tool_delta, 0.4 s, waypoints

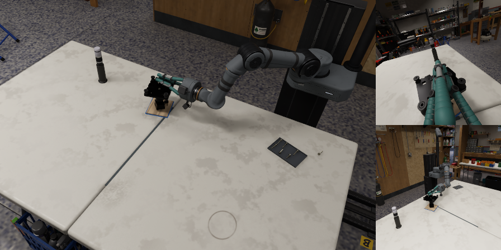R -93 927 1231, -84 4 55, 46 -49 74, 11. Base. Camera 1098, 3 71 71, 100 -4 0

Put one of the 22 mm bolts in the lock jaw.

R497498501499501499489 B500500500
